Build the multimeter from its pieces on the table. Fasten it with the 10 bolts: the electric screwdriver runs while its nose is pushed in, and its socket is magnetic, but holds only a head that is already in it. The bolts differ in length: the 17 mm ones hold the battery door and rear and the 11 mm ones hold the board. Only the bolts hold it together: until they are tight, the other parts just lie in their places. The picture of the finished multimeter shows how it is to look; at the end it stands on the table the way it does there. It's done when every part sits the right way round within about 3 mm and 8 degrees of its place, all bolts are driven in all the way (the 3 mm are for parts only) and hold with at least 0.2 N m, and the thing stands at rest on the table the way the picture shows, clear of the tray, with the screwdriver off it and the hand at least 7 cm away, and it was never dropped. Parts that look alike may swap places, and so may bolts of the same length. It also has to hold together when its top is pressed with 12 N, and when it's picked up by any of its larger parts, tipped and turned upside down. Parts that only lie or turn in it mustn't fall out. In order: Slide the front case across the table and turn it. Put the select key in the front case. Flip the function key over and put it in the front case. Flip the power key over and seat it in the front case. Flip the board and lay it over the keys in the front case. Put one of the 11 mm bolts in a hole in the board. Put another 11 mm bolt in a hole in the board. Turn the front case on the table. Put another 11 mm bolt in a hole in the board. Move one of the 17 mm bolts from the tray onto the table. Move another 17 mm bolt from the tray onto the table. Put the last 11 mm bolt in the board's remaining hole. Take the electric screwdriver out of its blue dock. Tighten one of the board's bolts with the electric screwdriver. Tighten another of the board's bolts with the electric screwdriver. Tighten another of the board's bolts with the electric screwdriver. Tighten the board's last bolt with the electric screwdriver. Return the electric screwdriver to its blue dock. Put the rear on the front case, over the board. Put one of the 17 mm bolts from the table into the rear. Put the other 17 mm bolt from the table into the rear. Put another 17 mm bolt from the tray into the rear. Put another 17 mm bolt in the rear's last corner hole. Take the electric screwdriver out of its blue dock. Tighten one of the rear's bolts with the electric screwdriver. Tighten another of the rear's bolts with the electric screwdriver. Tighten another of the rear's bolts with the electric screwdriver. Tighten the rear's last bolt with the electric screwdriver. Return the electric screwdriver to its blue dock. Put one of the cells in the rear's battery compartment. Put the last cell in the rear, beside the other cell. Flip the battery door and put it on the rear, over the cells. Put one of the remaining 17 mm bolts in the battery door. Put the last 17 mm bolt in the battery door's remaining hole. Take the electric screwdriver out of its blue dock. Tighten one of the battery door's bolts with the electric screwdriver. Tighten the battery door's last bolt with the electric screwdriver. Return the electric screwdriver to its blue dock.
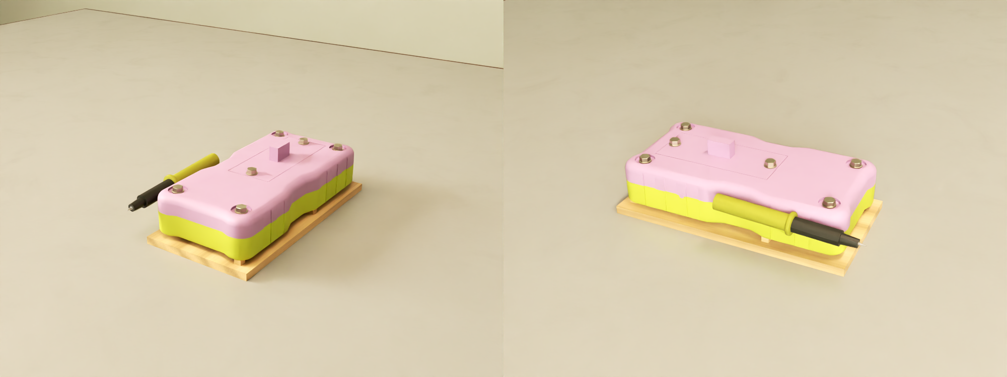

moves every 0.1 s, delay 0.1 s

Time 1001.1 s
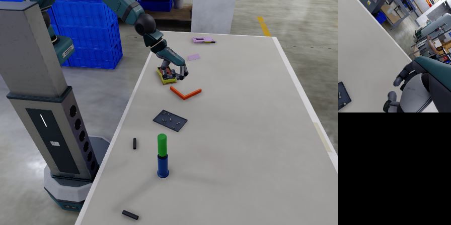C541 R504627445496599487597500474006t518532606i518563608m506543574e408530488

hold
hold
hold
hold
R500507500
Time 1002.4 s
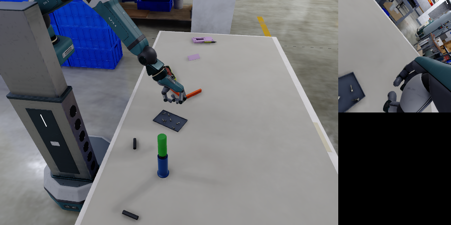C541 R504660445496599487597501474006t518532606i518563608m506543574e418545484

R500554501
R499550501
R499542500
R499529500
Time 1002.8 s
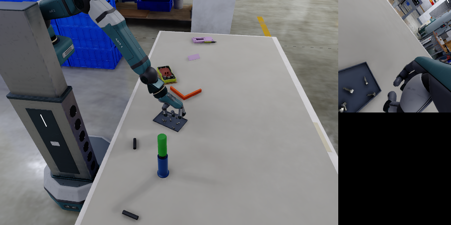C541 R504681445496599488597501474006t518532606i518563608m506543574e424560481

R499515500
hold
hold
hold
hold
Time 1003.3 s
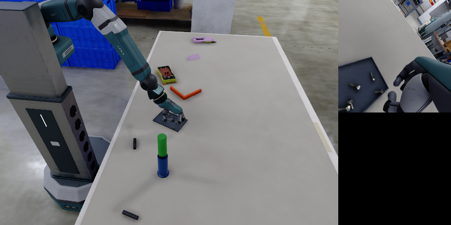C541 R504687445496599487597500474006t518532606i518563608m506543574e426566480

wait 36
Rt500499500i500501500
R501507502499496502500
R502516504497492505500t500499500
R502522504497492506500t500499500
R501522502498494505500
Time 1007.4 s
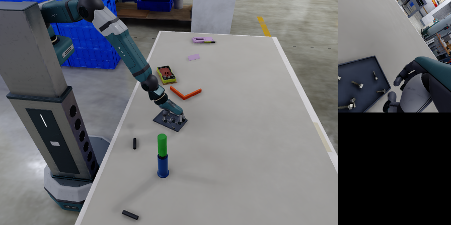C541 R504690446493599485598503479007t518531606i518563608m506543574e427569480

R500515501498496502500
hold
hold
hold
